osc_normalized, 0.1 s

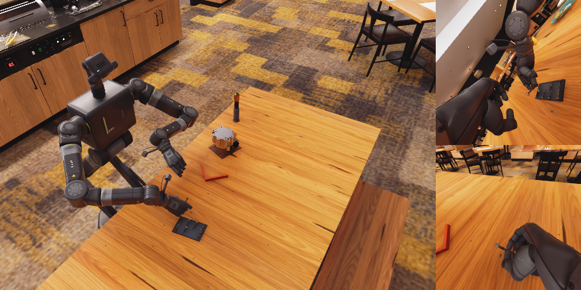R 586 -110 111, -20 58 -79, 98 7 -20, 0, tips 18 38 106, 19 53 108, 7 45 63, -10 43 56, -22 42 51. L 514 -32 200, 54 4 -84, -71 55 -44, 10, tips 17 -29 106, 17 -65 108, 6 -44 74, -10 -40 66, -21 -39 60. Base. Camera 1263 -829 1383, -41 62 -67, 84 54 -2

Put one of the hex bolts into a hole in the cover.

[-0.082, 0.076, 0.071, 0.073, 0.061, -0.062, 1.00, 0.000, 0.000, 0.000, 0.000, 0.000, 0.000, 0.000, 0.000, 0.000, 0.000, 0.000, 0.000, 0.000, 0.000, 0.000, 0.000, 0.000, 0.000, 0.000, 0.000, 0.000, 0.96, 0.006, -0.047, -0.010, 0.010, 0.043, -0.019, 0.000, 0.000, -0.009, 0.000, 0.000, -0.006, 0.003, 0.000, -0.007, 0.000, 0.000, 0.000]
